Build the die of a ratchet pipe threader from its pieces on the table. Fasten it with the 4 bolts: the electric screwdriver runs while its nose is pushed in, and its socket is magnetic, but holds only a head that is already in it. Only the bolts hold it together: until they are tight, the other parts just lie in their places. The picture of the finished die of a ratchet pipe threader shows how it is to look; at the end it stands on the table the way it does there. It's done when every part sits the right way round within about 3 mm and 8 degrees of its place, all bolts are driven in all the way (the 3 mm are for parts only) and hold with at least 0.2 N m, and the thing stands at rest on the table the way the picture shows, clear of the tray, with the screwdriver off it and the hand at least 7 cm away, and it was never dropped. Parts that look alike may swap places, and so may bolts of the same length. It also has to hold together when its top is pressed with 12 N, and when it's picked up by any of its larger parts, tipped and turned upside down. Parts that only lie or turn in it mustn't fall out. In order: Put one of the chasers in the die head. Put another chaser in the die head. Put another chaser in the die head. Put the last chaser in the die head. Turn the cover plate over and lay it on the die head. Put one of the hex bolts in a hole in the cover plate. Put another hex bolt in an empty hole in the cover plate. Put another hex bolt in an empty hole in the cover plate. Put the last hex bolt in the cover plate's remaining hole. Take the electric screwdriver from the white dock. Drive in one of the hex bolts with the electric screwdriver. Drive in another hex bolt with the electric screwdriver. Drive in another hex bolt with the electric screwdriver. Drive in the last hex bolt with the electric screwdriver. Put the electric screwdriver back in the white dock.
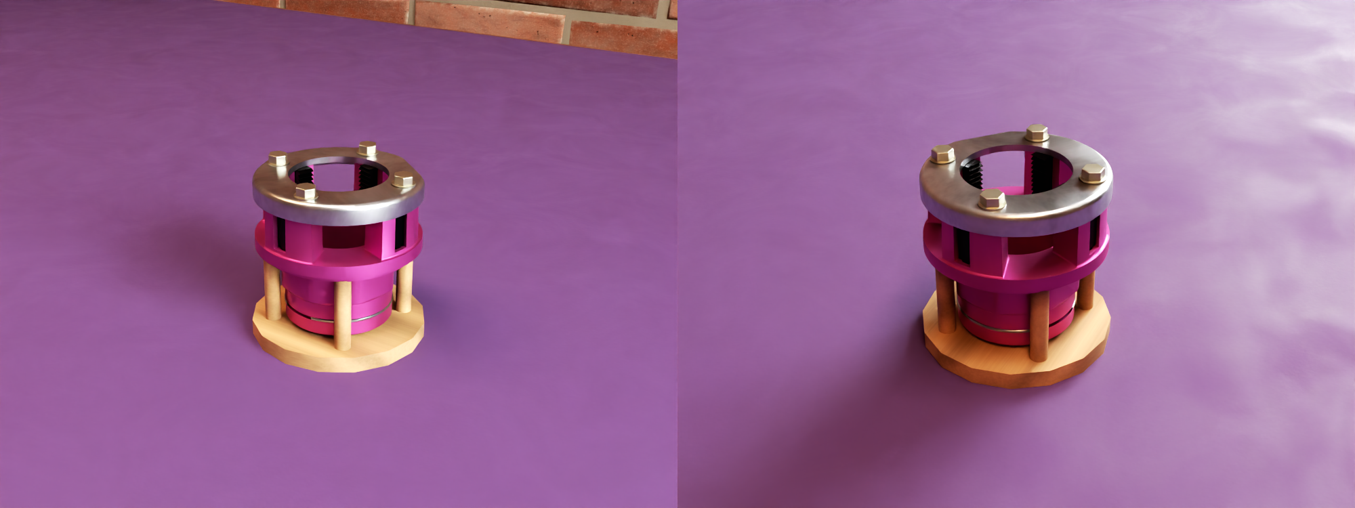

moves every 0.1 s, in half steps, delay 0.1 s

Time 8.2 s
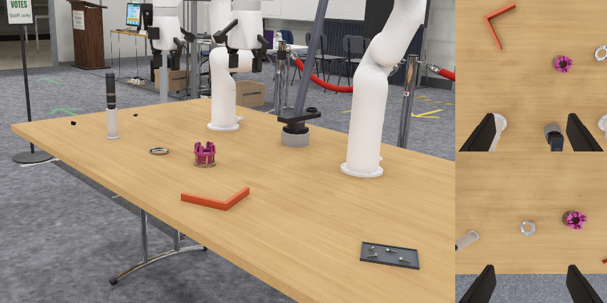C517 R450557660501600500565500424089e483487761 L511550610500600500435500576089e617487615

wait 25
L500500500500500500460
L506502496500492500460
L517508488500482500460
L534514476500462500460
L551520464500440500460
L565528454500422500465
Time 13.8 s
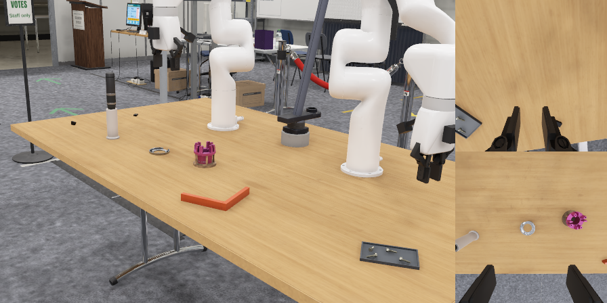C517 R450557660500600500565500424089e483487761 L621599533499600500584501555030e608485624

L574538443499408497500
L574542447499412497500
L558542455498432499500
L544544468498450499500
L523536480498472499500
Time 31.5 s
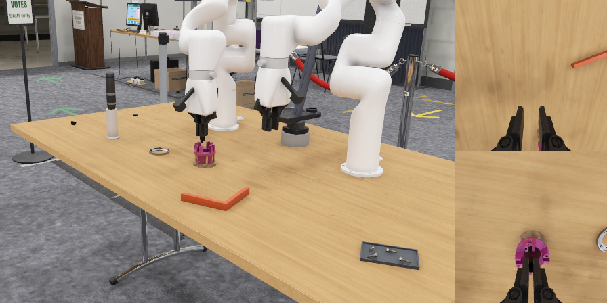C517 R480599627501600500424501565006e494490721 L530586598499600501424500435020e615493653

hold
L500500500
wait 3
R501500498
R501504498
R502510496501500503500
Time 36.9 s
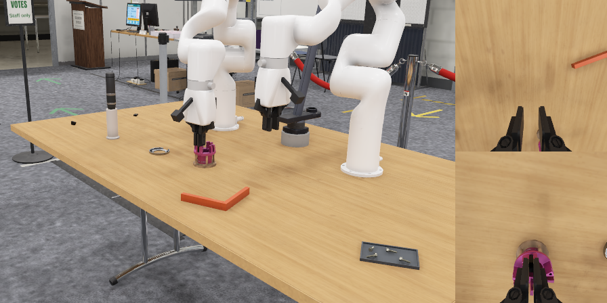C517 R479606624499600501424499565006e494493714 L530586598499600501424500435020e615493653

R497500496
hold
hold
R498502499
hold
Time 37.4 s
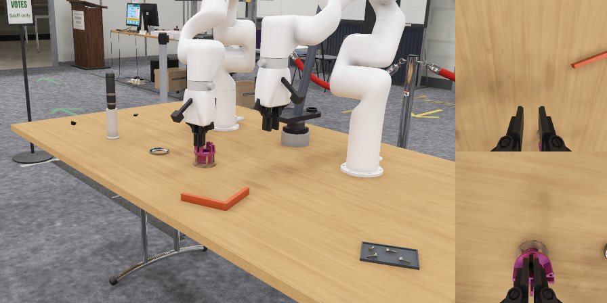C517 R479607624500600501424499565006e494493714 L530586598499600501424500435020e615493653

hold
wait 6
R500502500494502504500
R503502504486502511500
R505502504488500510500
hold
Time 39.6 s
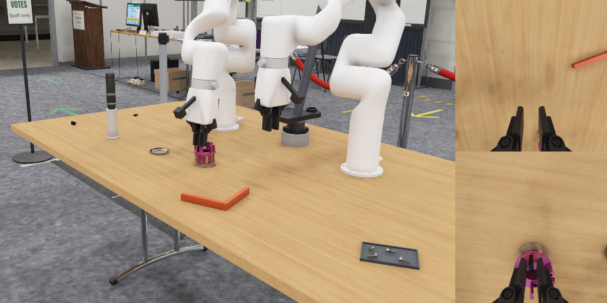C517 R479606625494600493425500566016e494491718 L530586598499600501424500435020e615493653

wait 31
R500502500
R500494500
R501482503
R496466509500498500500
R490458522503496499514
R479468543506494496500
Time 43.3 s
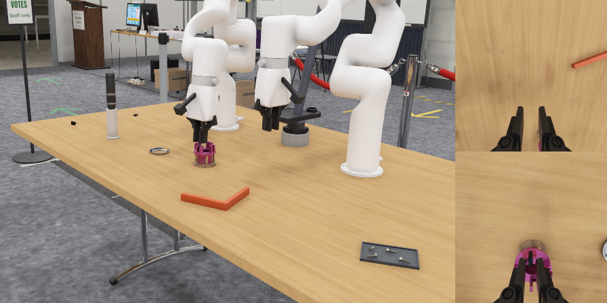C517 R479603626494600493424500565016e494490720 L530586598499600501424500435020e615493653

R471480564507492495500
R462494584508490493500
R459502594508488493500
R457508602510488494500
R460504596510488494500
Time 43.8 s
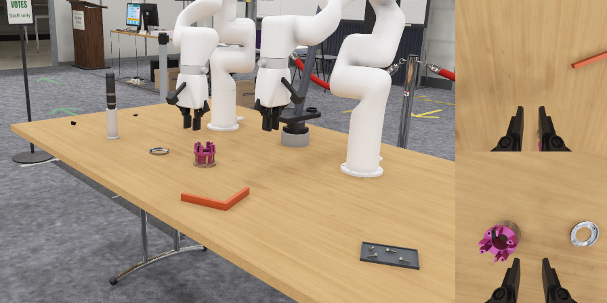C517 R470598644499600499419500559030e492486735 L530586598499600501424500435020e615493653

R457506597512490494500
R458510600512488493500
R455510598512488493500
R456510596512488494500
R457510597512488494500
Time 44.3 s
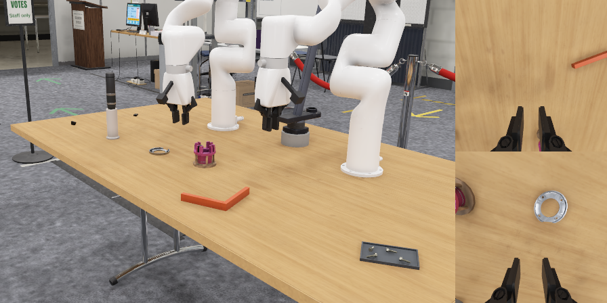C517 R459600671505600509413500549030e492485750 L530586598499600501424500435020e615493653

R457508602512488494500
R457508602512488494500e501506543
R458510595511488496500
R457510597512488497500
R456508601512488497500
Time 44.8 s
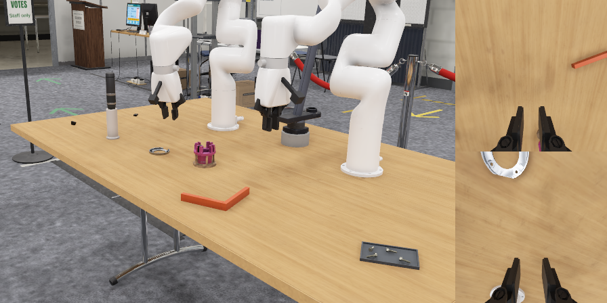C517 R448603697508598518408501539030e493486761 L530586598499600501424500435020e615493653

R458506600512488497500
R455506603512488497500
R456506601512488497500
R453506602512488499500
R454506600506490501500
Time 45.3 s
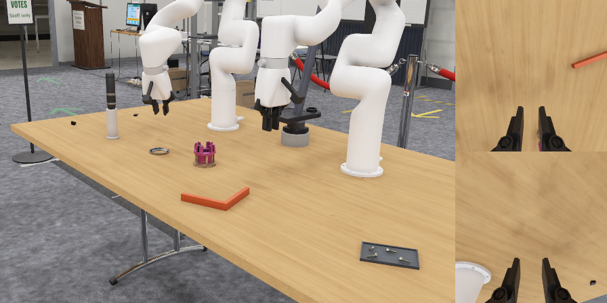C517 R435605727509595530404501527030e497488767 L530586598499600501424500435020e615493653

R452506599502492501500e513504515
R454506595495492502500
R455506598489496504500
R456504594486496506500
R456504596484496506500
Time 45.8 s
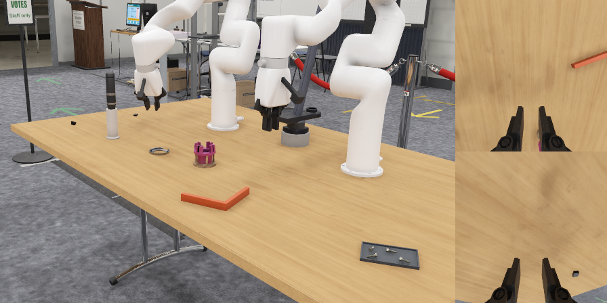C517 R424607751507596528402502521030e500489770 L530586598499600501424500435020e615493653

R456506594484498506500e497504510
R455506598482498505500
R456504594485496504500
R456504596485498504500
R456506590484498506500e464508520
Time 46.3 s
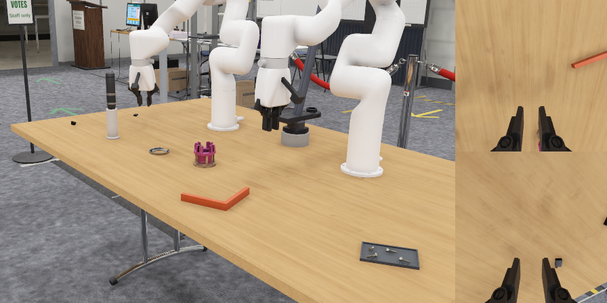C517 R412609777504599512402501517030e498489772 L530586598499600501424500435020e615493653

R457506588486498506500
R468518567489498504500
R476526546493498501500
R489530523
R496522509499500502500
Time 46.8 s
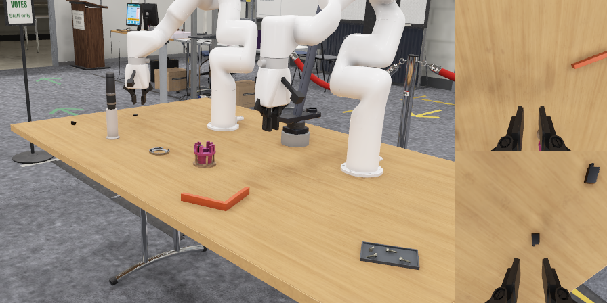C517 R403613797501600500401501515030e490494783 L530586598499600501424500435020e615493653

R498514499
hold
R499500497
hold
hold
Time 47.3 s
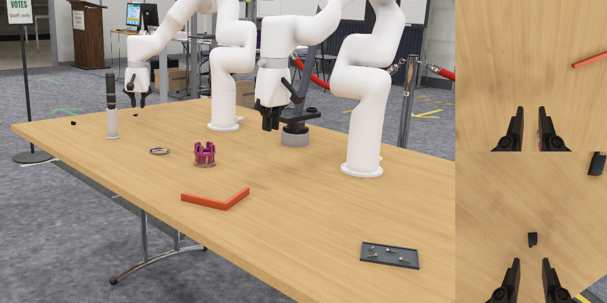C517 R402616798501600499401501515030e489496786 L530586598499600501424500435020e615493653

hold
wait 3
R498500499500500500491
R496506494500498500500
R494516488502494501500
R494524486502494501500
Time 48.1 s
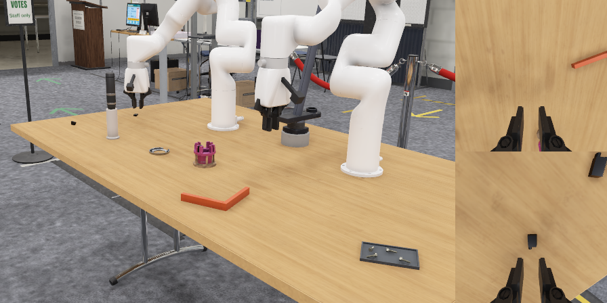C517 R402617797501600499401501514021e488496786 L530586598499600501424500435020e615493653

R494528484500494500500
R496522489500496500500
R498514495
R499508497
R500506500
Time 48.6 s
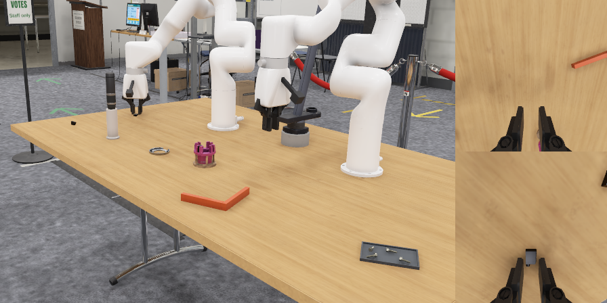C517 R401622794501600500401501510021e485499789 L530586598499600501424500435020e615493653

R500506500
hold
R500502500
R500502500500500500479
hold
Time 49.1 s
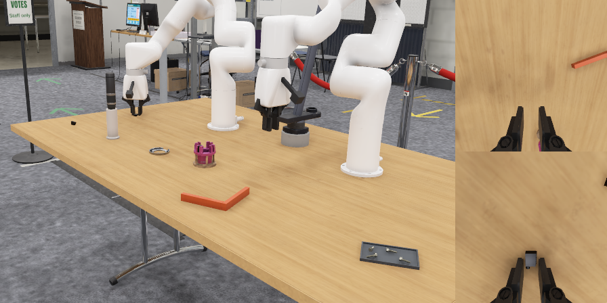C517 R401623794500600500401500510021e484499789 L530586598499600501424500435020e615493653

hold
hold
hold
hold
hold
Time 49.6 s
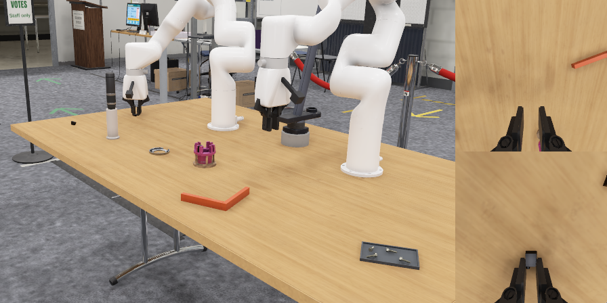C517 R401623794500600500401500510014e484499790 L530586598499600501424500435020e615493653

hold
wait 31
R502498501
R502488501
R500474496
R501458485500496500500
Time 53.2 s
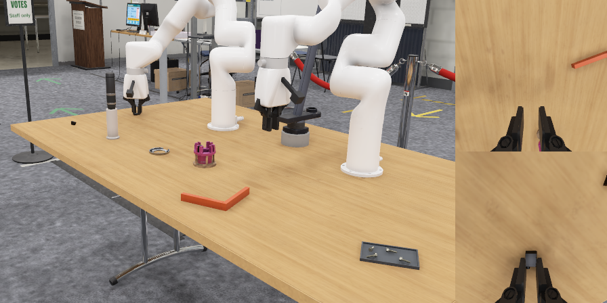C517 R401622794500600500401500510013e485499789 L530586598499600501424500435020e615493653

R509452471498492499500
R519454451497486501500
R529464432496482500500
R537472414496478500500
R542478409495478497500
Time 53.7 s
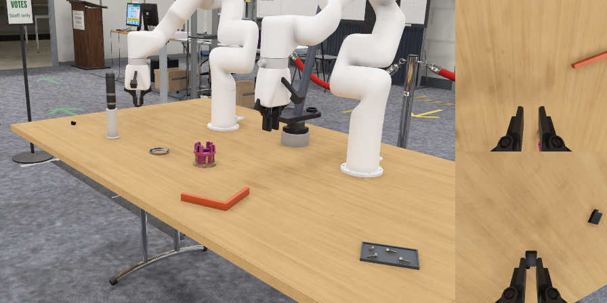C517 R406610782500600499400500499013e493492779 L530586598499600501424500435020e615493653

R543480403495476497500
R540480404495476497500
R540482399495476497500
R539480397495476497500
R540480399495476497500
